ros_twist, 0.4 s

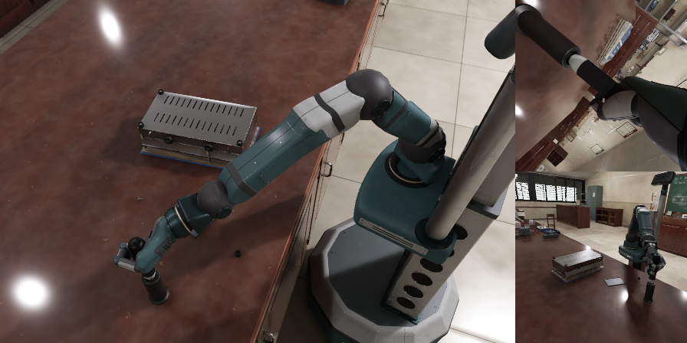R 485 661 189, 91 36 -20, -40 90 -17, 0, tips 36 66 101, 20 36 71, 5 35 70. Base. Camera 13 847 944, 34 -53 -78, -84 -53 -1

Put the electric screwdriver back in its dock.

twist: {linear: {x: 0.001, y: 0.000, z: -0.019}, angular: {x: 0.00, y: 0.00, z: 0.00}}
gripper: {position: 0.000}
thumb: {thumb_x: 0.000, thumb_y: 0.000, thumb_z: 0.000}
index: {index_x: 0.000, index_y: 0.000, index_z: 0.000}
middle: {middle_x: 0.002, middle_y: 0.000, middle_z: 0.002}
cmd_vel: {linear: {x: 0.000, y: 0.000}, angular: {z: 0.000}}
